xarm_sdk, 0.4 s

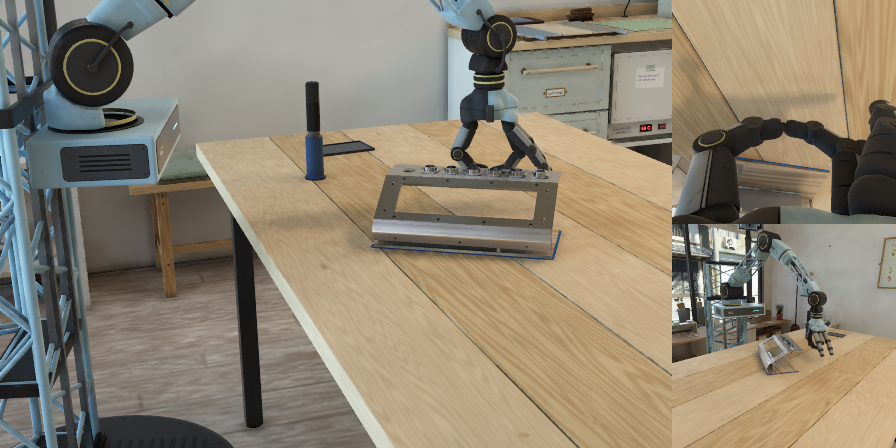R 780 210 60, 2 -1 -100, 99 -16 2, 0, tips 0 -13 158, 30 114 166, 0 10 160, -30 114 165. Camera 409 -1680 579, 3 95 -31, 100 -4 -3
arm.set_servo_cartesian([780.1, 209.7, 60.0, 178.9, 0.2, 80.8])
arm.set_gripper_position(0)
arm.move_thumb(0.0, -13.0, 157.6)
arm.move_index(30.3, 113.5, 165.8)
arm.move_middle(0.0, 10.1, 159.7)
arm.move_ring(-30.3, 114.1, 165.5)

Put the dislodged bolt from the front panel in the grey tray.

arm.set_servo_cartesian([761.3, 269.7, 39.1, 178.5, -0.9, 81.8])
arm.move_thumb(0.0, -11.7, 157.1)
arm.move_index(30.3, 113.1, 165.3)
arm.move_middle(0.0, 8.5, 158.6)
